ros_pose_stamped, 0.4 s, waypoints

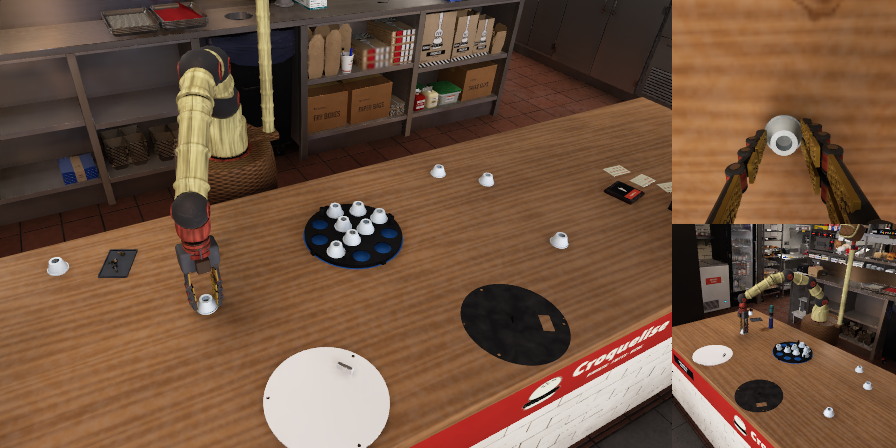R 720 -282 35, 0 0 -100, 0 100 0, 44. Base. Camera 1670 -444 988, -69 39 -61, 47 88 3
pose: {position: {x: 0.7203, y: -0.2816, z: 0.0353}, orientation: {x: 0.000, y: -1.000, z: 0.001, w: 0.001}}
gripper: {position: 0.0443}
base: {forward: 0.0000, left: 0.0000, turn_left: 0.000}

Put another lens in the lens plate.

pose: {position: {x: 0.7075, y: -0.2416, z: 0.0627}, orientation: {x: 0.000, y: -1.000, z: 0.001, w: 0.001}}
gripper: {position: 0.0221}
